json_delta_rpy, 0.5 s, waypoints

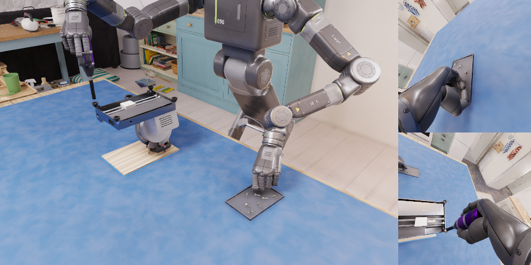R 631 -66 341, -1 2 -100, 57 82 1, 28, tips 16 27 124, 23 71 125, 5 70 125, -10 43 56, -22 42 51. L 389 414 -2, 3 1 -100, -92 -40 -4, 0, tips 18 -39 104, 19 -56 105, 6 -44 71, -10 -40 63, -21 -39 57. Base. Camera 1058 834 621, -62 -62 -49, -71 70 0

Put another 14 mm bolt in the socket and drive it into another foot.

{"right": {"position": {"x": 0.2, "y": 0.0, "z": 1.1}, "rotation": {"roll": -0.4, "pitch": -0.8, "yaw": 0.3}, "grip": 0.14, "thumb": {"thumb_x": 2.4, "thumb_y": 30.9, "thumb_z": -12.1}, "index": {"index_x": -2.0, "index_y": -16.2, "index_z": -4.9}, "middle": {"middle_x": 0.5, "middle_y": -14.7, "middle_z": -5.0}, "ring": {"ring_x": -0.1, "ring_y": -0.5, "ring_z": 0.5}, "little": {"little_x": 0.3, "little_y": 0.0, "little_z": -0.1}}, "left": {"position": {"x": -1.3, "y": 0.4, "z": -3.1}, "rotation": {"roll": 0.0, "pitch": 0.2, "yaw": 0.1}, "thumb": {"thumb_x": 0.0, "thumb_y": -3.9, "thumb_z": -0.9}, "index": {"index_x": 0.0, "index_y": 3.1, "index_z": 0.8}, "middle": {"middle_x": 0.1, "middle_y": -0.1, "middle_z": -5.1}, "ring": {"ring_x": 0.0, "ring_y": -1.1, "ring_z": -4.9}, "little": {"little_x": 0.1, "little_y": -0.7, "little_z": -3.7}}, "base": {"forward": -0.2, "left": 0.3, "turn_left": 0.0}}
